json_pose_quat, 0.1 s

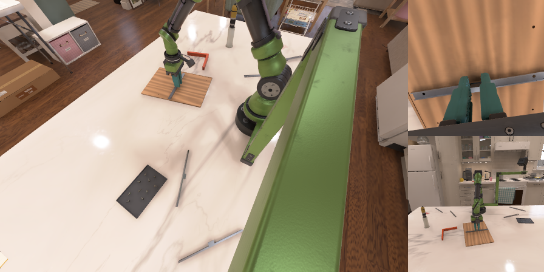R 413 -19 30, 0 0 -100, -21 98 0, 17. Camera 12 442 530, 24 -44 -87, -88 -48 0
{"arm": {"position": [0.413, -0.019, 0.030], "rotation": [0.001, 0.104, -0.995, 0.000], "gripper": 0.017}}

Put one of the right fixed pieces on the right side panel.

{"arm": {"position": [0.412, -0.020, 0.027], "gripper": 0.000}}
